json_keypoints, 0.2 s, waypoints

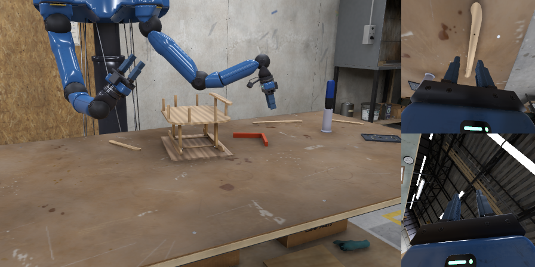R 586 107 331, 0 65 76, -65 -58 49, 38. L 329 777 89, 9 24 -97, -98 21 -4, 38. Base. Camera 1872 25 406, -94 23 -26, 24 97 0
{"right": {"points": [586.4, 29.6, 239.8, 604.7, 124.2, 317.0, 567.0, 90.1, 345.7]}, "left": {"points": [318.4, 747.7, 205.1, 300.5, 782.7, 88.0, 357.5, 770.6, 90.2]}, "base": [0.0, 0.0, 0.000]}

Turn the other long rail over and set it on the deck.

{"right": {"points": [586.5, 29.5, 239.7, 604.7, 124.0, 317.1, 567.0, 89.9, 345.7]}, "left": {"points": [319.6, 747.8, 173.2, 294.6, 780.2, 56.7, 352.4, 772.5, 56.8]}, "base": [-0.1, 0.2, 0.001]}
